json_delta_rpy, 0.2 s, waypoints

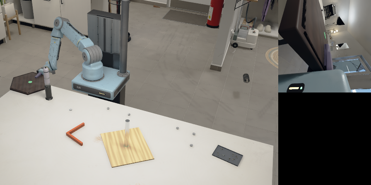R 210 -376 12, 100 1 0, 0 0 100, 12. Base. Camera 1853 962 1266, -79 -26 -56, -35 93 6

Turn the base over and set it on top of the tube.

{"arm": {"position": {"x": 0.0, "y": 0.0, "z": 6.2}, "rotation": {"roll": 0.1, "pitch": 0.0, "yaw": 0.0}, "grip": 0.00}}
